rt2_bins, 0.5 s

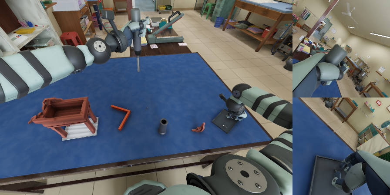R 279 -646 767, 10 -4 -99, -34 -94 1, 5, tips 14 27 91, 15 53 91, 5 36 62, -8 34 55. L 527 -222 1232, -23 -97 7, -97 23 -4, 0, tips 29 -53 86, 17 -30 59, 5 -30 58, -8 -27 53. Base. Head -23 48. Camera 127 -33 1363, 62 -26 -75, -38 -92 0

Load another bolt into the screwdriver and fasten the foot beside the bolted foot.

0 128 128 123 128 128 128 238 128 129 128 128 127 128 128 128 128 128 128 128 128 128 128 128 128 128 255 128 128 128 128 128 128 128 128 128 128 128 128 128 128 128 128 128
